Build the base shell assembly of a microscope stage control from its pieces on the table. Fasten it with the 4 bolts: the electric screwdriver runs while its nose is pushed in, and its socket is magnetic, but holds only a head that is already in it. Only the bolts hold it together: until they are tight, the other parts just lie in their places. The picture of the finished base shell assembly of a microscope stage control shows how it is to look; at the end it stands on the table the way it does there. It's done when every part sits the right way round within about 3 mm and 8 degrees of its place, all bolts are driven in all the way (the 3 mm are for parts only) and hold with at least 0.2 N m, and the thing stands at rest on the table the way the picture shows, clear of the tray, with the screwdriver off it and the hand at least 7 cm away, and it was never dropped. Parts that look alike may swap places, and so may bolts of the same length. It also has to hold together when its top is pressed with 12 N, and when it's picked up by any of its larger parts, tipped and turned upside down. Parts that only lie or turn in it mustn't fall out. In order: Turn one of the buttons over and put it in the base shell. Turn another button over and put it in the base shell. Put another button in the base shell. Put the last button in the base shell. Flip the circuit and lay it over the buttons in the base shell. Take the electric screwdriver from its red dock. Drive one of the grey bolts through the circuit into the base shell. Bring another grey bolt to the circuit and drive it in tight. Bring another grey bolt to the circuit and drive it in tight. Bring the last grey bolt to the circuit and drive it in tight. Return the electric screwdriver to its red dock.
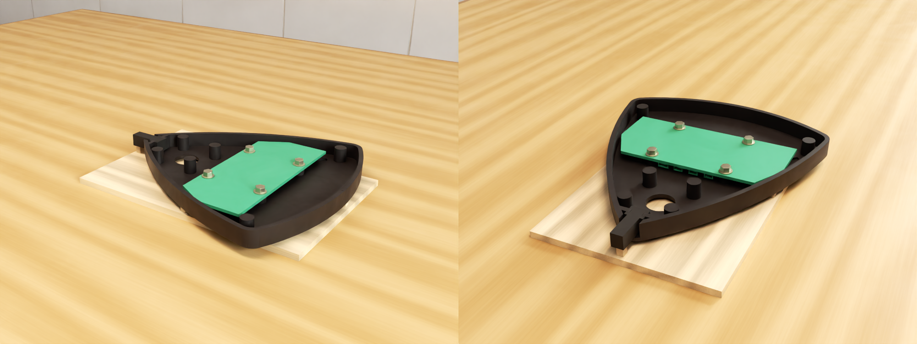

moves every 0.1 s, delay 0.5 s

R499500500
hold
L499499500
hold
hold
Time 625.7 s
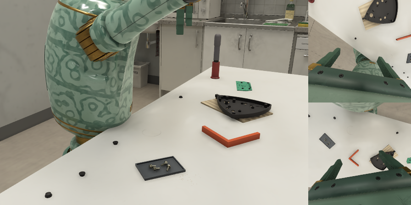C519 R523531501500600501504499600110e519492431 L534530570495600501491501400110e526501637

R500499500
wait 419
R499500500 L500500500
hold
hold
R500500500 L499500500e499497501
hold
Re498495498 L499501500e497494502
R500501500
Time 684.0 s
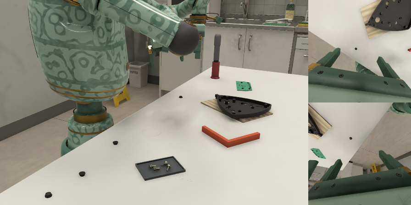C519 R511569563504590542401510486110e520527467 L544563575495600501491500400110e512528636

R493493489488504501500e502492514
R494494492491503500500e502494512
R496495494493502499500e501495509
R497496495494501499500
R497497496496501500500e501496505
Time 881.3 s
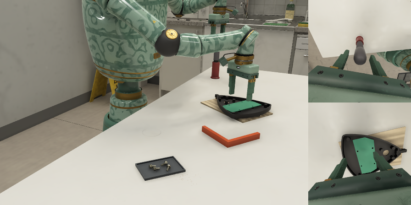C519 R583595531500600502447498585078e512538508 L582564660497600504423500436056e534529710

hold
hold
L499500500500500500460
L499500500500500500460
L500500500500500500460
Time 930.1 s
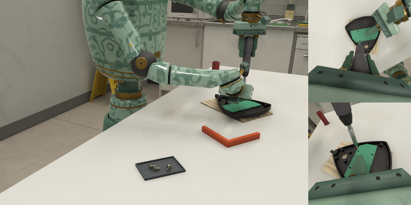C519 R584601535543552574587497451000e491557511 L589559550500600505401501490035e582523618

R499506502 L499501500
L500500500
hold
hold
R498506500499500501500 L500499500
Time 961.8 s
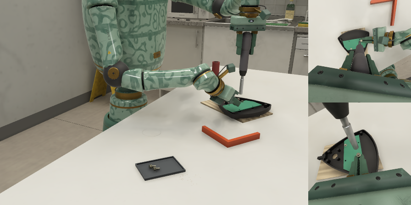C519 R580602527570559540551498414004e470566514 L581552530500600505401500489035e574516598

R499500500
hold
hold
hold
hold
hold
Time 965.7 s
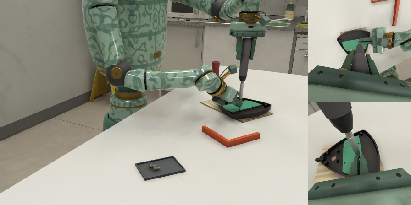C519 R581603527570559540551498414004e470566514 L582557530500600505401500489035e573519598

L499501500500477500500
L499501500499475500500
L499500500499474500500
L499500500499475500500
L499500500499475500500e500501501
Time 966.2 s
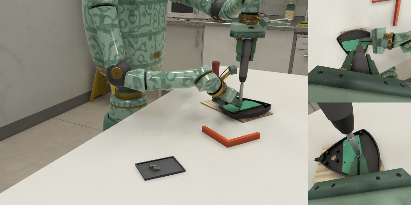C519 R581603528570559540551498414004e470566514 L581558530499600505402500482035e573519598

L499499499500475500500
L499499499500475500500
L499499500499475500500
L499499500499475499500
L499499500499475499500
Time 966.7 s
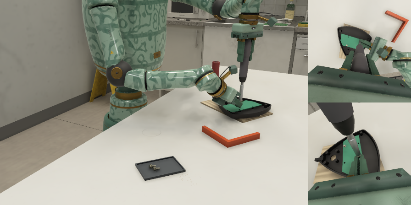C519 R581603528570559540551498414004e471566514 L581558529497600504418500443035e574517599

L500499500499482500500
L500500500499492501500
L500501500
L499500500
hold
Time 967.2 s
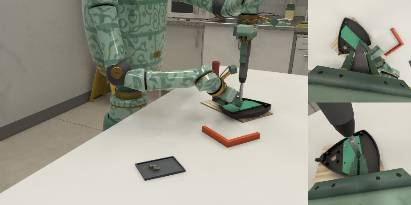C519 R581603528570559540551498414000e470566514 L580558529496600503458501409035e575515599

hold
hold
hold
hold
hold
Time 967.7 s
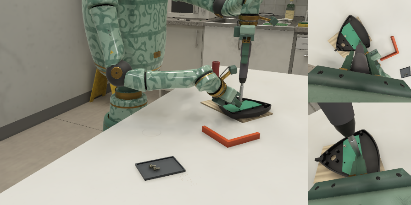C519 R581603527570559540551498414000e470566514 L580559529496600502469501405035e575515600

hold
hold
L499499499499500500490
L499499500499500500490
L499499500499500501490
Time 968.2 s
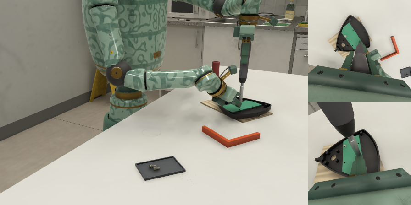C519 R581603528570559540551498414000e470566514 L580559529496600503469501405035e575515599

hold
hold
L498499499499500500490
L498499499499500500490
L499499500499501501490
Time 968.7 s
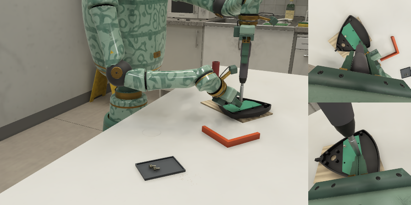C519 R581603528570559540551498414000e470566514 L580559529496600503469501405034e575515599

L499499500498500501490
L499499500498500501500
hold
hold
hold
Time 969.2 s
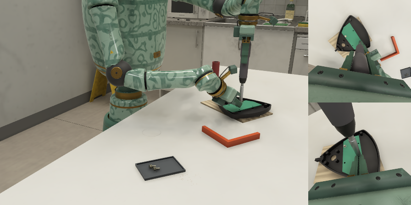C519 R581603528570559540551498414002e470566514 L580559529496600503469502405034e575515599

hold
hold
hold
hold
hold
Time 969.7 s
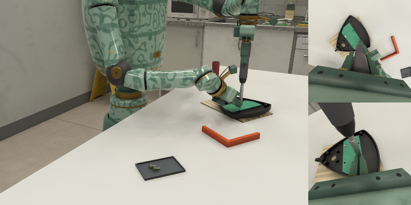C519 R581603527570559540551498414003e470566514 L580559529496600503469501405034e575515599

hold
hold
hold
hold
hold
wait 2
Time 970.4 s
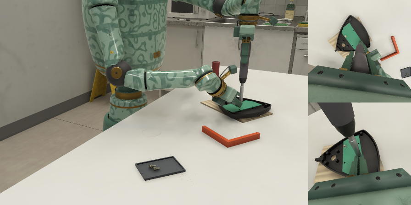C519 R581603528570559540551498414003e470566514 L580559529496600503469501405034e575515599

hold
hold
hold
hold
hold
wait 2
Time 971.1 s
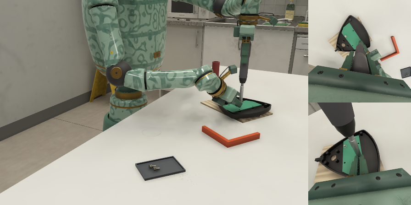C519 R581603527570559540551498414003e470566514 L580559529496600503469501405034e575515599

hold
hold
hold
hold
hold
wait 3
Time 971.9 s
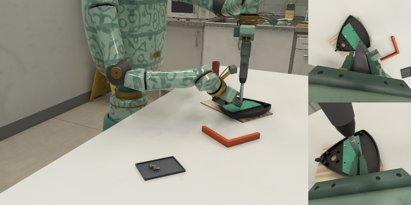C519 R581603527570559540551498414003e470566514 L580559529496600503469501405034e575515599

hold
hold
hold
hold
hold
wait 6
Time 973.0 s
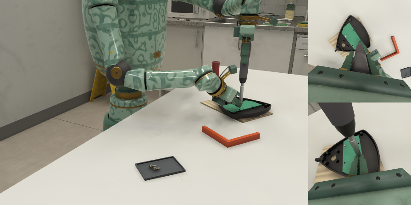C519 R581603527570559540551498414003e470566514 L580559529496600503469501405034e575515599

hold
hold
hold
hold
hold
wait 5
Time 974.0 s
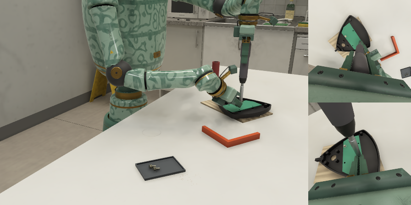C519 R581603528570559540551498414003e470566514 L580559529496600503469501405034e575515599

hold
hold
hold
hold
hold
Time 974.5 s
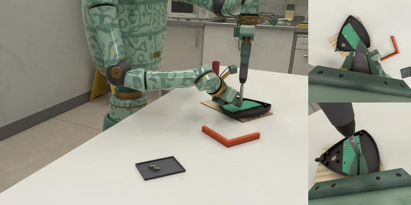C519 R581603527570559540551498414003e470566514 L580559529496600503469501405034e575515599

hold
hold
hold
hold
hold
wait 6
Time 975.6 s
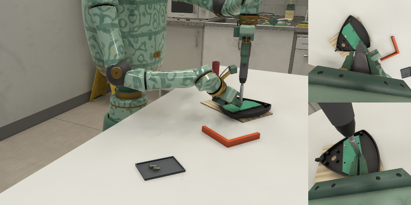C519 R581603527570559540551498414003e470566514 L580559529496600503469501405034e575515599

hold
hold
hold
hold
hold
hold
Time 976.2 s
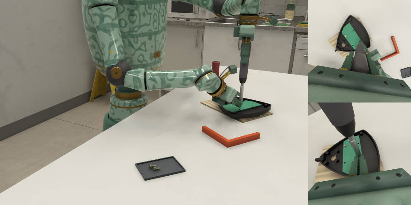C519 R581603527570559540551498414003e470566514 L580559529496600503469501405034e575515599

hold
hold
hold
hold
hold
hold
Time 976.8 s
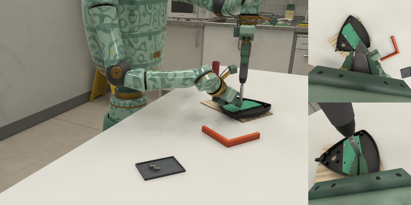C519 R581603527570559540551498414003e470566514 L580559529496600503469501405034e575515599

hold
hold
hold
hold
hold
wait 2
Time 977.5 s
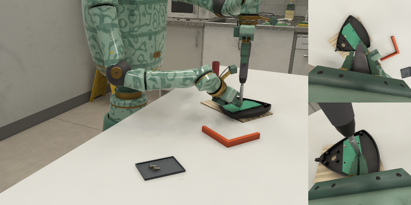C519 R581603527570559540551498414003e470566514 L580559529496600503469501405034e575515599

hold
hold
hold
hold
hold
hold
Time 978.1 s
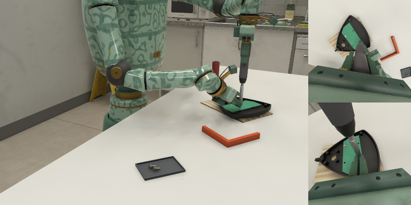C519 R581603527570559540551498414003e470566514 L580559529496600503469501405034e575515599

hold
hold
hold
hold
hold
hold
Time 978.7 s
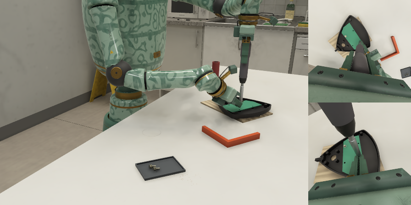C519 R581603528570559540551498414003e470566514 L580559529496600503469501405034e575515599

hold
hold
hold
hold
hold
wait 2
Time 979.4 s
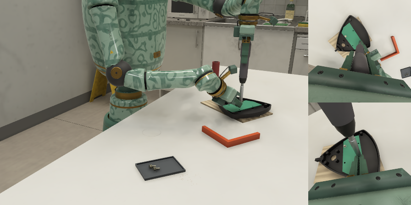C519 R581603527570559540551498414003e470566514 L580559529496600503469501405034e575515599

hold
hold
hold
hold
hold
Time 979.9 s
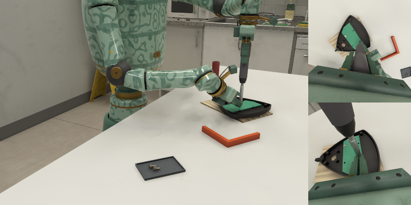C519 R581603527570559540551498414003e470566514 L580559529496600503469501405034e575515599

hold
hold
hold
hold
hold
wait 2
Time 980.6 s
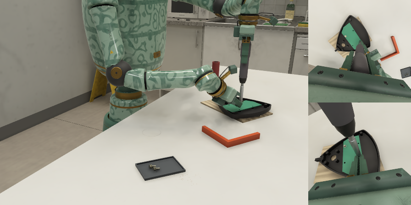C519 R581603527570559540551498414003e470566514 L580559529496600503469501405034e575515599

hold
hold
hold
hold
hold
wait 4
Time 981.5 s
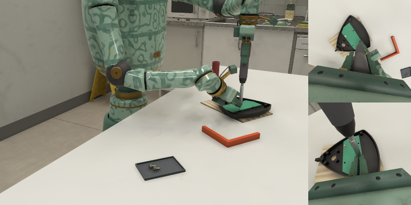C519 R581603527570559540551498414003e470566514 L580559529496600503469501405034e575515599

hold
hold
hold
hold
hold
hold
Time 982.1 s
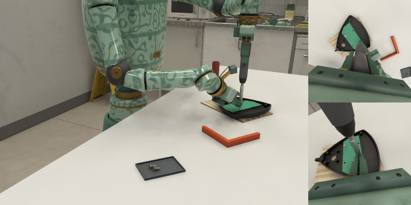C519 R581603527570559540551498414003e470566514 L580559529496600503469501405034e575515599

hold
hold
hold
hold
hold
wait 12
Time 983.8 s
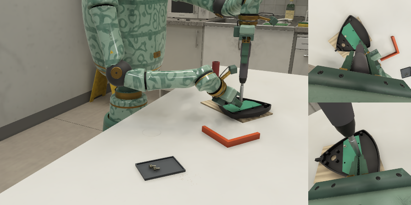C519 R581603527570559540551498414003e470566514 L580559529496600503469501405034e575515599

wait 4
R500500501500500500514
R500500501500500500510
hold
hold
hold
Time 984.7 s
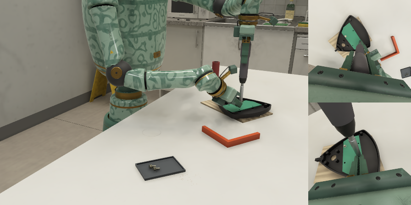C519 R581603527570559540551498414003e470566514 L580559529496600503469501405034e575515599

hold
hold
R498498499
R497496498
R494494497
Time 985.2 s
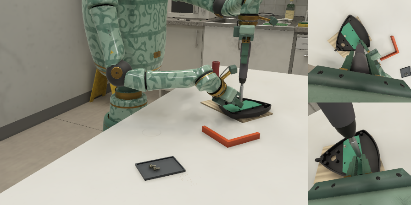C519 R581603528570559540551498414013e470566514 L580559529495600502469500405034e575515600

R492493496500500499497
R491494498501500498500
R490496500502500497487
R490501503503500495500
R490507505504500494500e485506509
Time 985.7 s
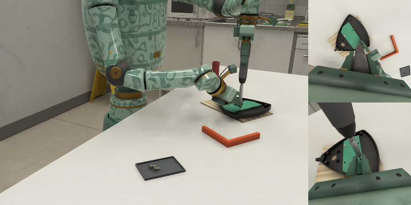C519 R580602527570559540551498414013e470566514 L580559529495600502469500405034e575515600

R493511504503500495500 L499500500
R498512504 L500502500
R501510503 L499505500
R501506502 L498507500
L498506500
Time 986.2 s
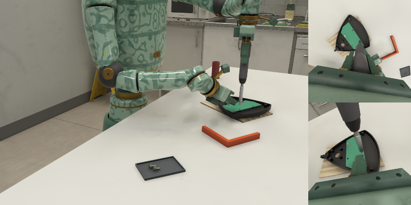C519 R575602527574552542551498414000e462567514 L580559529495600502469500405034e575516600

R499502500500500500500 L498504500
hold
hold
hold
hold
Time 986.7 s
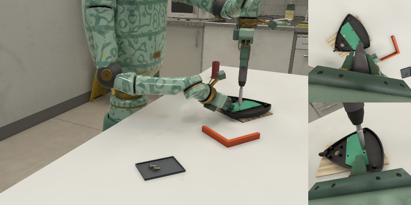C519 R575606528575550543551497414000e462568516 L580562528495600501469500405034e574518600

hold
hold
hold
hold
hold
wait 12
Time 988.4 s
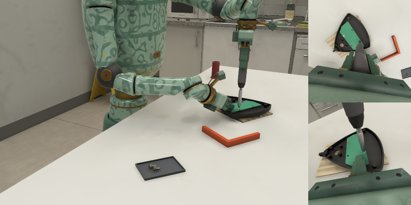C519 R575606528576549543551497414000e462568516 L579563528495600502469500405034e574518600

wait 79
L501499501
L502500502
L502501501
L501501501
L500501500
L500501500
hold
hold
hold
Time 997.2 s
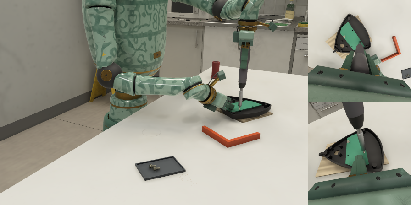C519 R575606528576549543551497414000e462568516 L580564529495600502469500405034e574518600

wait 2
L500499500
L500500500
L499502500
L499503500
L500503500
L500504500
L500505500
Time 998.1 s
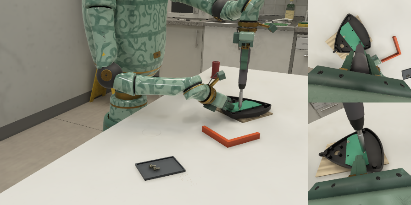C519 R575606528576549543551497414000e462568516 L580565529495600502469500405034e574519600

L500506500
L500506500
hold
L501505501
L501505500
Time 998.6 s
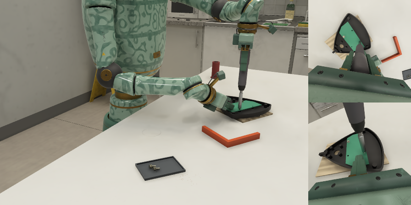C519 R575606528576549543551497414000e462568516 L580566529495600502469500405034e574519600

hold
hold
hold
hold
L500505500
